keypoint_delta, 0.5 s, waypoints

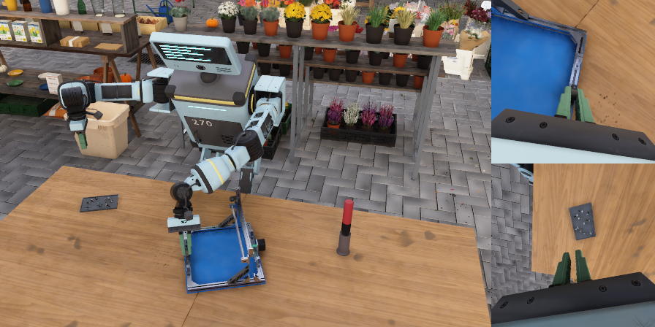R -655 929 1655, 0 100 2, 15 2 -99, 11. L -226 1146 1268, 7 86 -51, -99 0 -15, 10. Base. Camera 1190, -1 53 85, 100 2 0

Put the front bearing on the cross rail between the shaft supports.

R500500500 L500503501510499501490499498 B500500500
